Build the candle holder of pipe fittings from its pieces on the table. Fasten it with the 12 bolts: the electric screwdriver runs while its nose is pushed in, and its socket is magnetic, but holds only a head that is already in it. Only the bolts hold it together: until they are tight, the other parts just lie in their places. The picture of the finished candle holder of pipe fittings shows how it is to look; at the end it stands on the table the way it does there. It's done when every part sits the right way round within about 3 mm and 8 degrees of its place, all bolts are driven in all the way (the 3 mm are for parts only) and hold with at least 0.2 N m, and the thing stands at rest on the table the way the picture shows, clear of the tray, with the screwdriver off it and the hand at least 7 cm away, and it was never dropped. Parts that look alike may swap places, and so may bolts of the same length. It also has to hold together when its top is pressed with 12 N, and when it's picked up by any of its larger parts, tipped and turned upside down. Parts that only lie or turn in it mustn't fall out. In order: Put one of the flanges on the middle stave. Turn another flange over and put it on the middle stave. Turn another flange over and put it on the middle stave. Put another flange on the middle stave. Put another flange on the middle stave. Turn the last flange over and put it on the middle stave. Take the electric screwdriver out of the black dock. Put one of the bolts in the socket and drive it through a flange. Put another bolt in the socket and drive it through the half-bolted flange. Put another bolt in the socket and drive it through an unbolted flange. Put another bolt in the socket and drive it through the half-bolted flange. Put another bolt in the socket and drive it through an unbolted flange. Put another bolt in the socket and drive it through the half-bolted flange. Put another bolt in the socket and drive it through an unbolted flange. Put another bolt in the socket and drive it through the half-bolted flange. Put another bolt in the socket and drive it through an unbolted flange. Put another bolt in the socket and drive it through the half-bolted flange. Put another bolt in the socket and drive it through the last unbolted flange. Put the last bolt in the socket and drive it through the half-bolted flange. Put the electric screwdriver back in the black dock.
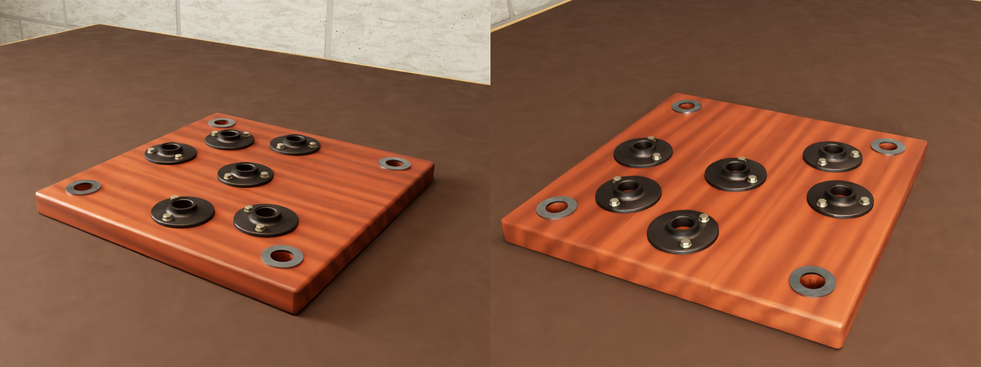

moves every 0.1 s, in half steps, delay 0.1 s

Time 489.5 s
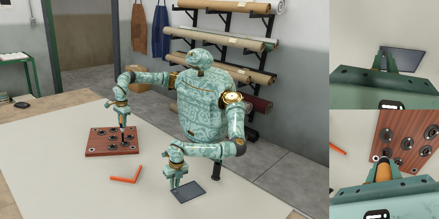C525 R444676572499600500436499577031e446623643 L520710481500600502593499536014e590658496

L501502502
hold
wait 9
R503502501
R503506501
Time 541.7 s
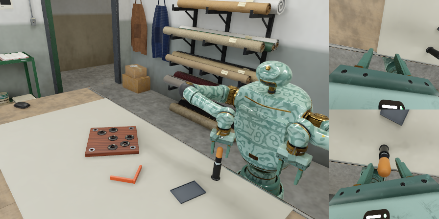C525 R574679511499600500410499543062e535616569 L627661445498600500439499579059e695625429

R503420501
R503436501
R501452502
R501472502
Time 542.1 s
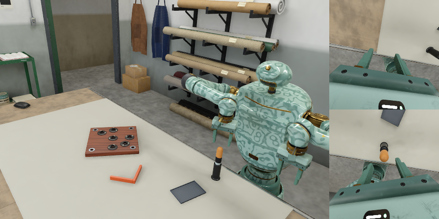C525 R574662512499600500410499543062e538603571 L627661445498600500439499579059e695625429

R500488500
hold
hold
hold
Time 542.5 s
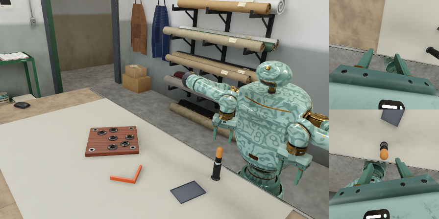C525 R574660511499600501410498543062e538602572 L627661445498600500439499579059e695625429

hold
hold
hold
hold
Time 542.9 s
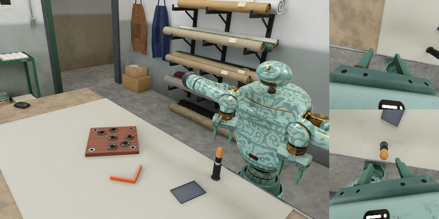C525 R574660511499600501410498543062e538602572 L627661445498600499439499579059e695625429

hold
hold
hold
hold
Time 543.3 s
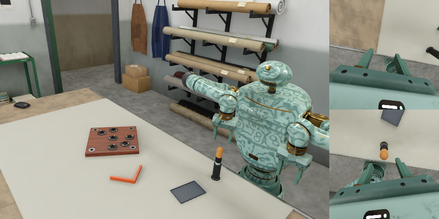C525 R574660511499600501410498543062e538602571 L627661445498600499439499579059e695625429

done
